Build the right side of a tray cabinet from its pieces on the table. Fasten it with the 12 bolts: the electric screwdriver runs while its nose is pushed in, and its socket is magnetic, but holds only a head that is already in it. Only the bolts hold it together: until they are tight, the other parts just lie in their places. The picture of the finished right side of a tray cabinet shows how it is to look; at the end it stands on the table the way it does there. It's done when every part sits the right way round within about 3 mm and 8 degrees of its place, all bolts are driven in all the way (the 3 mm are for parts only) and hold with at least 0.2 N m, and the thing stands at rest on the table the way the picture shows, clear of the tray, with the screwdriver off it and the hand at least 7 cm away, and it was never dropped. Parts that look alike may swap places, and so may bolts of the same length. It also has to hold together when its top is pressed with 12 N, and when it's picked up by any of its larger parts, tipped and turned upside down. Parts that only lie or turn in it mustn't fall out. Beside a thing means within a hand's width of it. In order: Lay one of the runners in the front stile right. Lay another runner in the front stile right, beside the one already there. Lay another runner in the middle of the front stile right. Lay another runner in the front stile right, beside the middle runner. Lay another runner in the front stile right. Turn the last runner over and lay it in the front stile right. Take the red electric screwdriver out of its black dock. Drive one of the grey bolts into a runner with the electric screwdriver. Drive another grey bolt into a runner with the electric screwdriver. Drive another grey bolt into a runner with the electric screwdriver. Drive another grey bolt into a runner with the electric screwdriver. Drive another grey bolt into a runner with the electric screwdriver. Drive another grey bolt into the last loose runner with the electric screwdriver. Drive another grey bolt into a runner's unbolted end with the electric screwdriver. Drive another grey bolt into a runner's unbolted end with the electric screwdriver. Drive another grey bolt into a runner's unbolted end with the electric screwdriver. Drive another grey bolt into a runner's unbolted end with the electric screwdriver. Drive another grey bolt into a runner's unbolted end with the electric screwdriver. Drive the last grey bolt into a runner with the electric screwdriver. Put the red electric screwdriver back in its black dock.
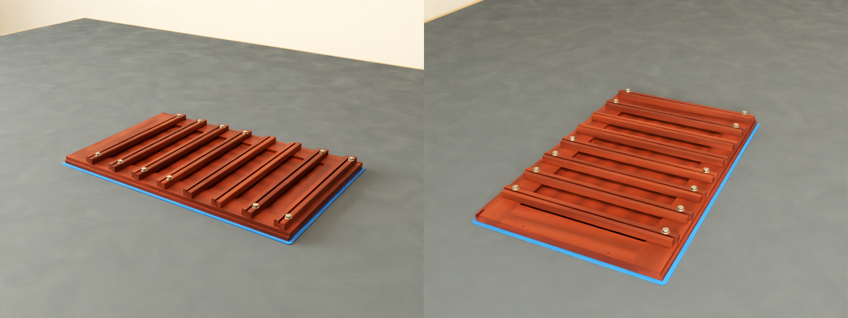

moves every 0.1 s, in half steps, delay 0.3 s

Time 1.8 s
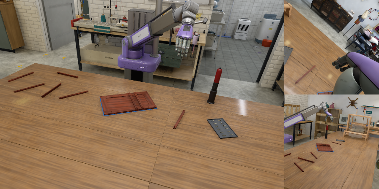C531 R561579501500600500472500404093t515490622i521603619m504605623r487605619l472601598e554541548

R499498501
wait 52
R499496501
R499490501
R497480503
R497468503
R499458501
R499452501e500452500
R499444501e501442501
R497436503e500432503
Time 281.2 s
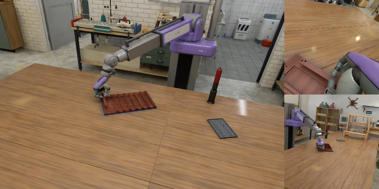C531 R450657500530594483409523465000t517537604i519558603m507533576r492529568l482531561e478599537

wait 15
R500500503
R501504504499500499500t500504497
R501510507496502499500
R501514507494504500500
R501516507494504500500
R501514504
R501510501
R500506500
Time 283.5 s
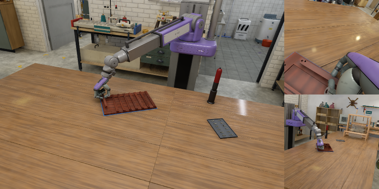C531 R450659500530593480409522466000t517537604i519559604m507533576r492529568l482531561e478601539

hold
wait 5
Rt500503498
Rt500501500i500499500r500500499
Rt500499500i500501500r500499500
Rr499500500
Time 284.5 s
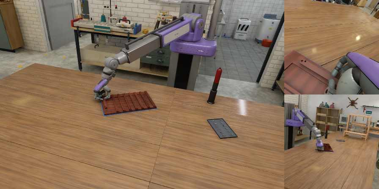C531 R450662501530593479409522466000t517537604i519559604m507533576r492529568l482531561e478604539

Rt500499499r500500499
Rt500499500i500502501r500500499
Rt500497500i499503501
Rt500495501i499505501m500501503r500501502l500500502
Rt500495500m500502507r500501503l500500504
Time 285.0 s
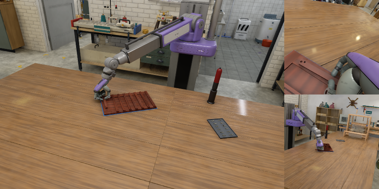C531 R450662501530593479409522466000t517536604i519560604m507533576r492529569l482531561e478604539

Rm500502508l500500505
Ri500502500m500502507r500501503l501500505
Ri500501500m500501503r500501503l501500504
Rm499501503r500501503l500501502
Rr499501503l500501502
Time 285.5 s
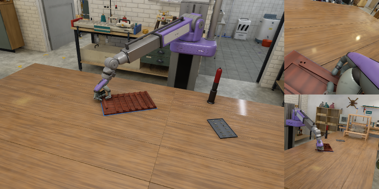C531 R450662501530593479409522466005t517530604i518565605m507535584r492530572l482530565e478604539

Rr499501503l500501502
Rm500501501l500501502
Rl500501502
R500492503l500501502
R500484503
R498474507499500501500
R497470514497502503500
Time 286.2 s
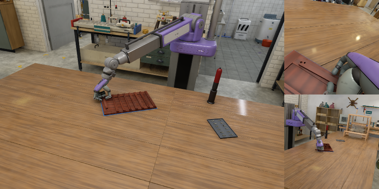C531 R450662501530593479409522466006t517530604i518565605m506536587r491532578l482532569e478604539

R491474534496504507500
R485482551493506513500
R480486563490506515500
R478488566490506515500
R481490558491506514500
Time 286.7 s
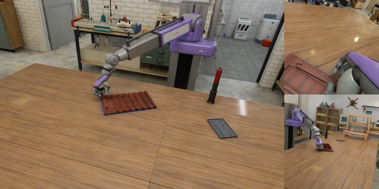C531 R448656506525594476407517468006t517530604i518566605m506536587r491532578l482532570e480599546

R486492544494504511500
R495496524496502507500
R500498511
hold
hold
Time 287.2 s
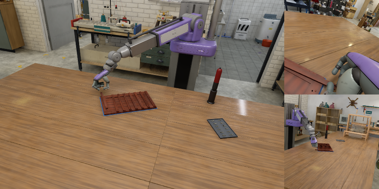C531 R444654518515594469405505470006t517530604i518566605m506536587r491532578l482532570e482600559

hold
hold
R500498500
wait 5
Rt501497504i499504506
Rt501488511i497516513
Rt500474517i497529514
Rt499466514i499529508
Rt499472507i500523501
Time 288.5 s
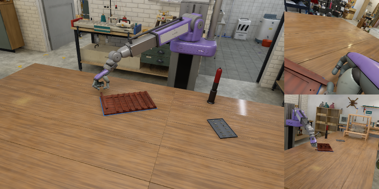C531 R444654518514594468405505470009t518528606i517568608m506536587r491532578l482532570e482600559

Rt498483502
Rt498493500
hold
hold
Rt499502500i500498501
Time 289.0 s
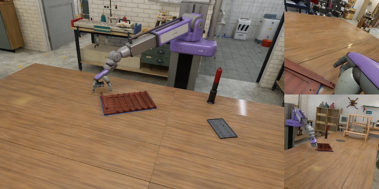C531 R444654518514594468405505470062t517492622i515602619m506537587r491532578l482532570e482600559

R501500501t500505500i500495502
Rt500509500i500492503
R501502501t500510500i500491503
R501502499t500511499i500490502
R500504500501498501500t500511500i500490502
R500502500t500511500i500490502
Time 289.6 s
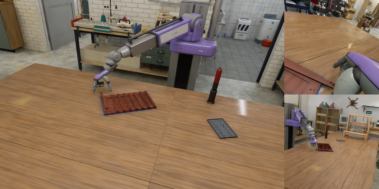C531 R444654519514594468405505470053t515498622i515596621m506537587r491532578l482532570e482601559

R499502501500498500500t500509500i500492501
Rt500507500i500491500
R500502500500498500500t500505500i500491500
R501502501t500505500i500490500
R500502500500498500500t500505500i500489500
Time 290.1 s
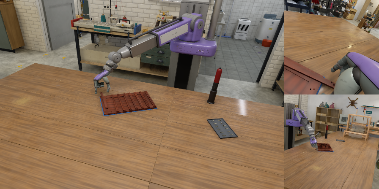C531 R444655518514594469405505469031t515513622i516582623m506537587r491532578l482532570e482602559

R500500500500498500500t500506500i500489500
R500500500t500507500i500495500
R501502501499498501500t500507500i500496500
R499504501t500508500
R500508500500498500500t500504500
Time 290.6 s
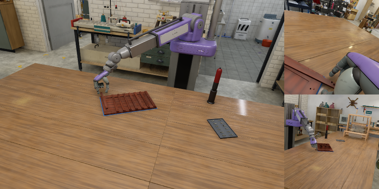C531 R444656518515594470405505468016t515521622i516567623m506537587r491532578l482532570e482602559

R500510500t500505500
R500514500t500504499i500496500m500499499r500499499
R500510500t501507498i501492499m500498496r500499496l501500497
R500506500t500501500i500501500m501500500r500499500l500500501
R501500501m500501501
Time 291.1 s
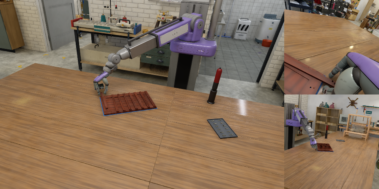C531 R443658518515594470406504467007t515528622i516565623m506537587r491532578l482532570e481604560

Rt499500501i500498500r500500501
Rt499504500
Rt500505500
Rt500505500i501495499
Rt500501500i500498500
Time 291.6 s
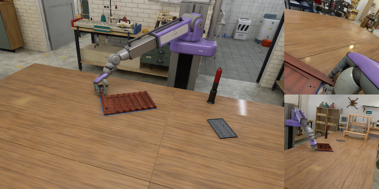C531 R443659518515594470406504467001t515532622i516560622m506537586r491531578l481532570e481605560

Rt501506498i501494499m500499498r500500497l501500499
Rt501508497i501493498m500498496r500499496l502499496
Rt501509497i501492498m500498496
Ri501492498m500498496r500499496l502500496
Rm500498496r500499496l502500496
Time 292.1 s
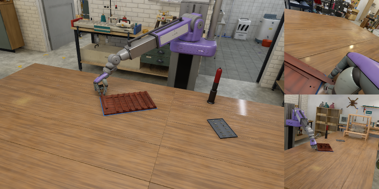C531 R443659518515594470406504467000t515534622i516558621m506536585r491531577l482531569e481605560

Rm501499496r500499496l501500496
Rm501499496r500499496l501499496
Rm501499496r500499496
Rm500499496r500499496l500500498
Rm500499496r500499496
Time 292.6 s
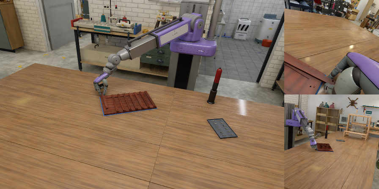C531 R443659518515594470406504467000t515534622i516557621m507533579r491529572l483531562e481605560

Rl500501499
Rm500500497r500500497
hold
hold
Rr500501498
hold
Rr500501498
Rr500500497
hold
Rr500500498
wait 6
Rt501509497
hold
hold
Ri501493498
hold
Rt501508497i501494498m500500501
R500494500r500500499
R500486500t501507498i501494499m500500502r500501500l501500502
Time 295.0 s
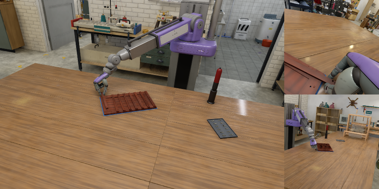C531 R443659518515594470406504467000t515534622i516557621m507532572r492529566l483531558e481605560

R500468500i501494499l501500503
R500448500t500506498m500501502r499500501
R500426497t500505498m500501502
R502412493m500501502r499500500l500500502
R504402487t501506498l500500502
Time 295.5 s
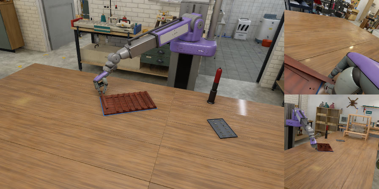C531 R443656518515594470406504467000t515535622i517558622m507532574r492530567l483531560e481603559

R509402483i500496499m500500501r500501500
R512406478m500500501l501500502
R513414473
R513422468504500501500
R515430466508498503500r500499500
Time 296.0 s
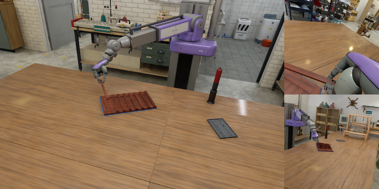C531 R444634515515594470406504467000t515534622i516557621m507533576r492530569l482531561e482585558

R517444472515494507500
R523458478521490510500m500500501
R533474485525482512500
R540486489525476512500
R544496494524474510500
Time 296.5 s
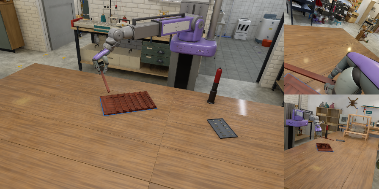C531 R448616508512597479407503464000t515534622i516558621m507533577r492529570l483531562e487567547

R541496494522474512500t502507498
R540496492524472513500
R538496491522472515500
R536498491521472516500
R533498491519472517500
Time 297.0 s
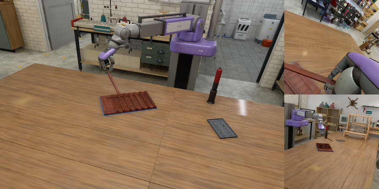C531 R458614506503600502416504446000t515534622i516558621m507533578r492529570l483531562e496563541

R530498488519472517500
R529498486519474517500
R527500485518474519500
R527500485518472522500
R527502485515472521500
